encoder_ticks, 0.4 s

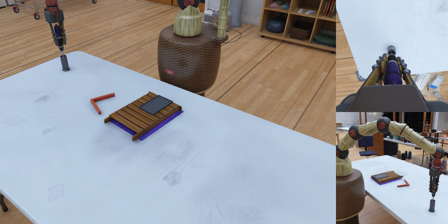R joints 53 45 20 55 2 60 -140, 491 -603 185, 2 2 -100, 100 -8 2, 29. Torso joints 255. Base. Camera 1415 891 828, -65 -49 -58, -60 80 0
2653,2556,2280,2679,2071,2726,458,29,255,0,0,2048

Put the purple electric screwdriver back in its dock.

2654,2577,2291,2676,2072,2695,456,0,255,0,0,2048
